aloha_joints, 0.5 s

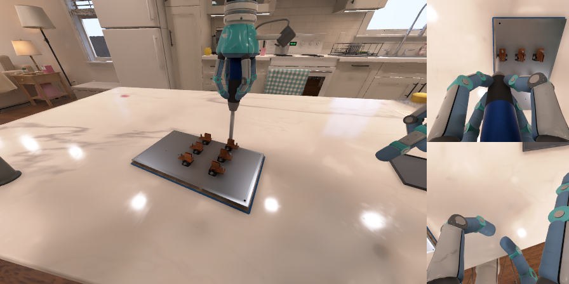R joints 41 67 -36 130 80 -101 -128, 351 -301 129, 0 0 -100, -98 -20 0, 14, tips 0 -14 112, 95 0 110, 0 14 111, -96 0 109. L joints 93 15 -74 59 -88 89 -93, 515 -14 167, -2 -1 -100, -91 -41 2, 23, tips 0 20 121, 17 0 122, 0 -17 122, -19 0 122. Torso joints 410. Base. Camera 166 7 261, 83 7 -56, 8 -100 0
[1.624, 0.257, -1.294, 1.035, -1.543, 1.554, -1.629, 0.19, 0.000, 0.020, 0.121, 0.017, 0.000, 0.122, 0.000, -0.017, 0.122, -0.019, 0.000, 0.122, 0.716, 1.172, -0.631, 2.260, 1.393, -1.760, -2.238, 0.11, 0.000, -0.014, 0.112, 0.095, 0.000, 0.110, 0.000, 0.014, 0.111, -0.096, 0.000, 0.109, 0.410, 0.000, 0.000, 0.000]

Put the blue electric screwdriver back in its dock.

[1.624, 0.518, -1.244, 1.361, -1.486, 1.625, -1.548, 0.07, 0.000, -0.006, 0.104, -0.022, -0.004, 0.087, 0.001, 0.023, 0.086, 0.020, -0.004, 0.089, 0.715, 1.172, -0.631, 2.261, 1.392, -1.759, -2.238, 0.11, 0.000, -0.014, 0.112, 0.097, 0.000, 0.108, 0.000, 0.013, 0.111, -0.096, 0.000, 0.109, 0.410, 0.000, 0.000, 0.000]
